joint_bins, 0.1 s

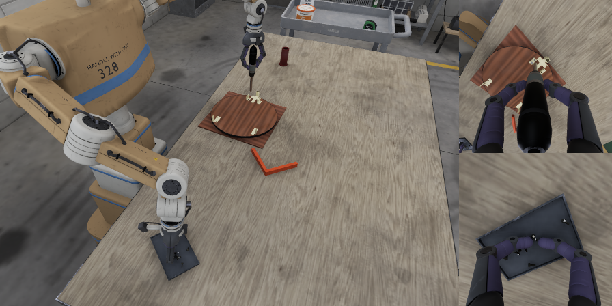R joints 84 23 -121 42 -69 19 1, 458 -379 1, -12 -5 -99, -39 92 0, 8, tips 0 -12 129, 0 12 130. L joints 121 45 -125 86 -76 21 -8, 434 405 193, 2 -1 -100, 71 71 1, 23, tips 0 19 146, 0 -21 146. Torso joints 479. Base. Camera 761 -697 824, -25 65 -71, 93 37 1

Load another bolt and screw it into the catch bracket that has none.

128 128 128 128 128 128 128 0 128 128 128 128 128 128 128 128 128 128 128 128 128 16 128 128 128 128 128 128 128 128 128 128
